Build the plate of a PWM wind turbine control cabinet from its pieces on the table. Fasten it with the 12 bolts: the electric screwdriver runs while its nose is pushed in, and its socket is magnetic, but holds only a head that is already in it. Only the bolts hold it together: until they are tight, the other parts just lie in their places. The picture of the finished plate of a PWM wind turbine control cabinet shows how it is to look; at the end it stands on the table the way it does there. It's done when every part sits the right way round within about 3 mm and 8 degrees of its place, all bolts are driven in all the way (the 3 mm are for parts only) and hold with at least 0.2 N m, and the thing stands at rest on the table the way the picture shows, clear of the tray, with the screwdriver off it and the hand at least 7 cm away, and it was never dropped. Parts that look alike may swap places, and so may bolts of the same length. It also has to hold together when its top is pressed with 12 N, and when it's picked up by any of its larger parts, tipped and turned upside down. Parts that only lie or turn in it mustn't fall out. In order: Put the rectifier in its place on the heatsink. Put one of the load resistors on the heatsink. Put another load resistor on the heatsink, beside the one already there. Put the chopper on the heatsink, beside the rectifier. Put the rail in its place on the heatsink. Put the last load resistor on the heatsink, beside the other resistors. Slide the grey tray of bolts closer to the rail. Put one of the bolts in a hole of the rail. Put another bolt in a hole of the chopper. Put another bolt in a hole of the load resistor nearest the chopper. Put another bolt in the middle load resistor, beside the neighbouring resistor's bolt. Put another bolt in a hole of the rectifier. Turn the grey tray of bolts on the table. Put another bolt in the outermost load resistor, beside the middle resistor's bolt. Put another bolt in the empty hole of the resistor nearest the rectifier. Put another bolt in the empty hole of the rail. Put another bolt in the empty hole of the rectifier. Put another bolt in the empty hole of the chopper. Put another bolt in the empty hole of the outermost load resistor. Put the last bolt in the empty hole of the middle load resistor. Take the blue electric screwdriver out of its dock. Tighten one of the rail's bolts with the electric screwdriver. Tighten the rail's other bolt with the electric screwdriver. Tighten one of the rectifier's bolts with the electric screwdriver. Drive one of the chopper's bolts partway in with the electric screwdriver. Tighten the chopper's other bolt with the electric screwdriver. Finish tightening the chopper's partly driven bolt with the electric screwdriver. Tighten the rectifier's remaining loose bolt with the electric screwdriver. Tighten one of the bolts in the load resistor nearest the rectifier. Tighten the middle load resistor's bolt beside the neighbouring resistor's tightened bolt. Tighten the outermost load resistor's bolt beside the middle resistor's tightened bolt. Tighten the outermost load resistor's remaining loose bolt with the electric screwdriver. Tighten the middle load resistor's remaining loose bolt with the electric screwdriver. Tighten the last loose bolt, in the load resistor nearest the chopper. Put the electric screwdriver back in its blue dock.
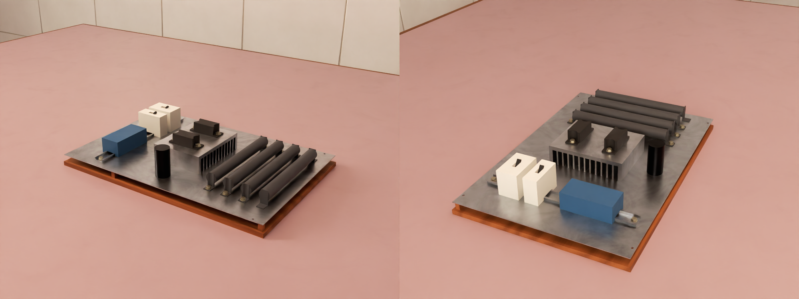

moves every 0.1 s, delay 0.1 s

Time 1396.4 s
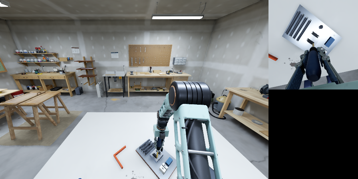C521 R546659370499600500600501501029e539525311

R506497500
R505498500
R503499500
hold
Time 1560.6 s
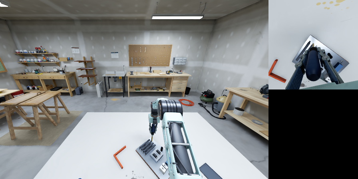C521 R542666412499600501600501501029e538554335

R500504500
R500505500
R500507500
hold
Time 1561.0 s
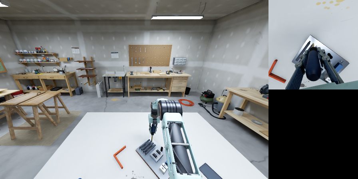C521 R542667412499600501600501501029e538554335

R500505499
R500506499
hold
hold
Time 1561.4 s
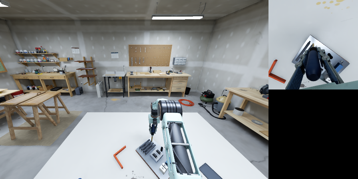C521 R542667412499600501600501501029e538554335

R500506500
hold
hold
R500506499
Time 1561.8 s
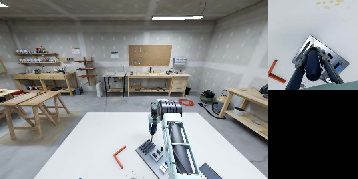C521 R542667412499600501600501501029e538555336

hold
R500506500
R500507500
hold
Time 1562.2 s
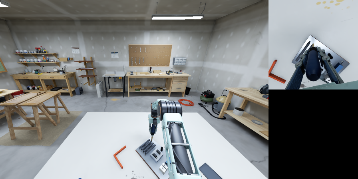C521 R542667412499600501600501501029e538555336

hold
hold
hold
hold
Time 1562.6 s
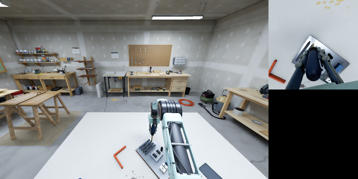C521 R542668412499600501600501501029e538555336

hold
hold
R500507499
hold
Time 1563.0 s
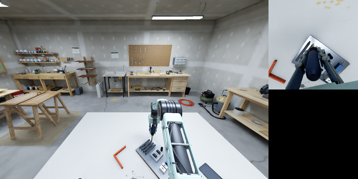C521 R542668412499600501600501501029e538555336

hold
hold
hold
hold
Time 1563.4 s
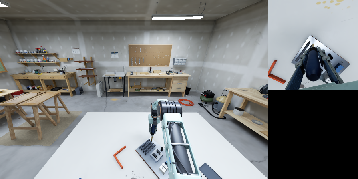C521 R542668412499600501600501501029e538555336

hold
R500507500
hold
hold
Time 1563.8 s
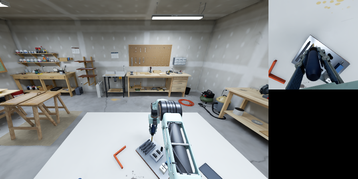C521 R542668412499600501600501501029e538555336

hold
hold
hold
hold
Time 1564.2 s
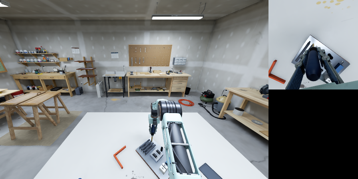C521 R542668412499600501600501501029e538555336

hold
hold
R500507499
hold
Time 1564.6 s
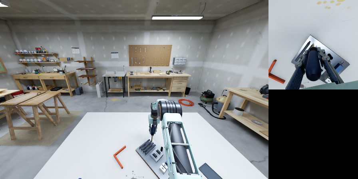C521 R542668412499600501600501502029e538555336

hold
R500506500
hold
hold
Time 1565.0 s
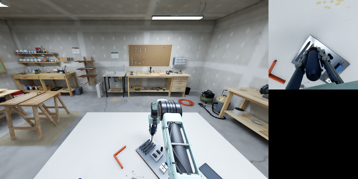C521 R542668412499600501600501501029e538555336

hold
hold
hold
hold
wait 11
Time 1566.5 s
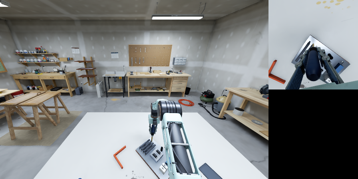C521 R542668412499600501600501501029e538555336

hold
hold
hold
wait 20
R500499499
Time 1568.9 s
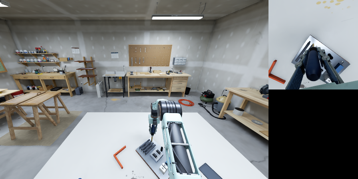C521 R542668412499600501600501501029e538555336

R500489499
R500486500
R500484500
R497486498
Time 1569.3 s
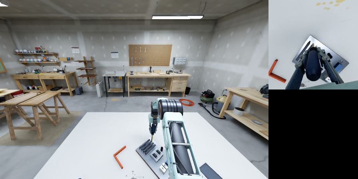C521 R542664411499600501600501501029e538553334

R493486495
R482487487
R471493478
R463498472
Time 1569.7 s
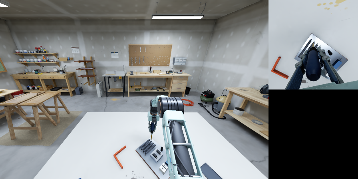C521 R538659409499600501600501501029e536547331

R461500470
R461500470
R461501471
R469505478
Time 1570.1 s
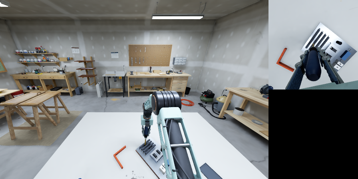C521 R522659396499600502600501501029e527538324

R479509486
R490511492
R497510497
R499506499
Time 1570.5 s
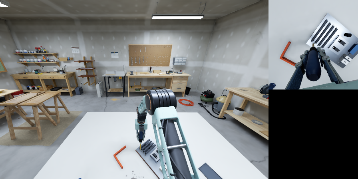C521 R512662389499600502600501501029e522536322

R500501500
hold
hold
hold
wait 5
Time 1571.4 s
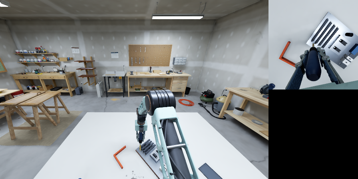C521 R512664388499600501600501501029e522537323

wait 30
R503500499
R506501498
R506501499
R505500500
R503500500
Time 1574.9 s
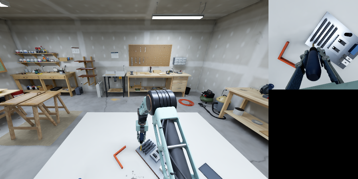C521 R514665388499600501600501501029e523537323

R502500500
hold
hold
hold
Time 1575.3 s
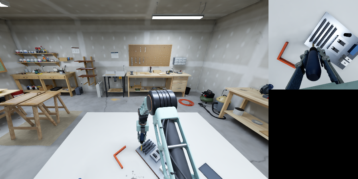C521 R515665388499600501600501501029e523537323

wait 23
R500501500
R500503500
R500505500
R500506500
R500505500
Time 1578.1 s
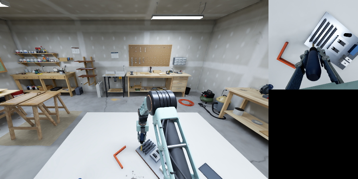C521 R515666388499600501600501501029e523538324

hold
R500505500
R500505500
hold
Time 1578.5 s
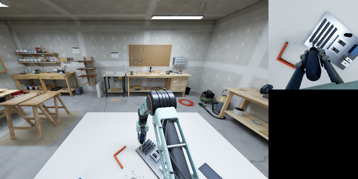C521 R515667388499600501600501501029e523538324

R500505500
hold
hold
R500505500
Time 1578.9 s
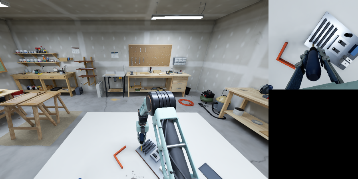C521 R515667389499600501600501501029e523538325

hold
hold
R500505500
hold
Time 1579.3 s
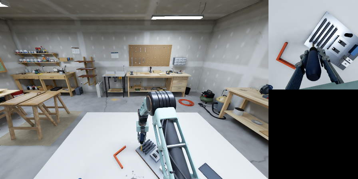C521 R515667389499600501600501501029e523539325

hold
R500505500
hold
R500505500
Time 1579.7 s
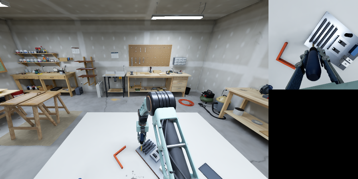C521 R515667389499600501600501501029e523539325

hold
R500505500
hold
R500505500
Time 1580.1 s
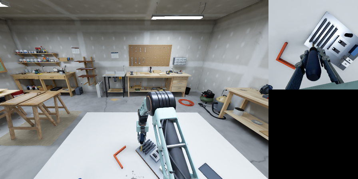C521 R515668389499600501600501501029e523539325

hold
R500505500
hold
R500506500
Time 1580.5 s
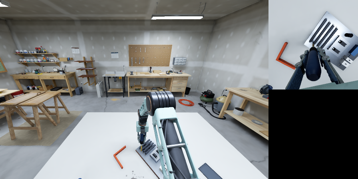C521 R515668389499600501600501501029e523539325

hold
R500505500
hold
hold
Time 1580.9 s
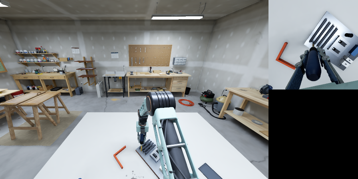C521 R515668389499600501600501501029e523539325

hold
hold
R500505500
hold
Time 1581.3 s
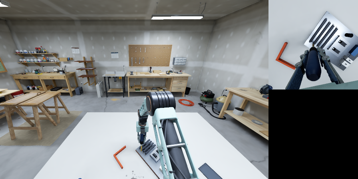C521 R515668389499600501600501501029e523539325

hold
R500506500
hold
R500505500
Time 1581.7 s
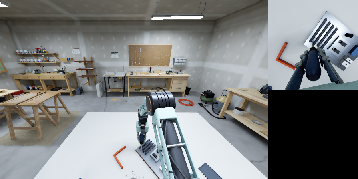C521 R515668389499600501600501501029e523539325

hold
hold
hold
hold
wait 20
